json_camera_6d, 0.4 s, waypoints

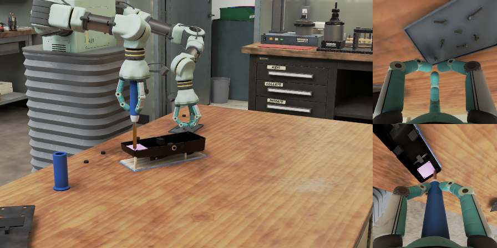R -158 -53 1654, -2 97 26, -52 21 -83, 23, tips 0 -18 146, 16 9 146, -18 11 146. L 13 11 2095, 11 98 13, 28 -16 95, 12, tips 0 14 132, 12 -7 132, -12 -7 132. Base. Camera 576, 0 -97 -26
{"right": {"position": [-0.158, -0.053, 1.654], "rotation": [0.853, 0.152, -0.499, -0.522, 0.213, -0.826], "gripper": 0.023, "thumb": [0.000, -0.018, 0.146], "index": [0.016, 0.009, 0.146], "middle": [-0.018, 0.011, 0.146]}, "left": {"position": [0.013, 0.011, 2.095], "rotation": [-0.954, 0.071, 0.290, 0.276, -0.160, 0.948], "gripper": 0.012, "thumb": [0.000, 0.014, 0.132], "index": [0.012, -0.007, 0.132], "middle": [-0.012, -0.007, 0.132]}, "base": [0.000, 0.000, 0.000]}

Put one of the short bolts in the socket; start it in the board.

{"right": {"position": [-0.158, -0.052, 1.656], "rotation": [0.853, 0.151, -0.500, -0.522, 0.213, -0.826], "gripper": 0.008, "thumb": [0.000, 0.005, 0.132], "index": [-0.017, -0.010, 0.120], "middle": [0.014, -0.007, 0.123]}, "left": {"position": [0.014, 0.012, 2.095], "rotation": [-0.954, 0.071, 0.291, 0.277, -0.159, 0.948], "gripper": 0.012, "thumb": [0.000, 0.013, 0.133], "index": [0.012, -0.007, 0.133], "middle": [-0.011, -0.007, 0.133]}, "base": [0.000, 0.000, 0.000]}
